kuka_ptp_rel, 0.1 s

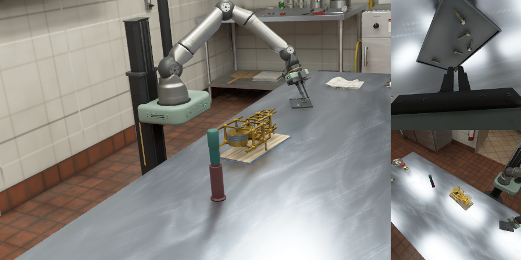R joints -56 47 -29 94 -14 30 75, 600 274 802, 46 -23 -86, 45 89 0, 8. Torso joints 430. Base. Camera 1361 -1894 1443, -51 80 -32, 85 51 -9

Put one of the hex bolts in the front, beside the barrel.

PTP_REL {A1 -0.03, A2 -0.48, A3 -0.03, A4 -0.03, A5 -0.04, A6 0.45, A7 -0.21}
GRIP(13.6)
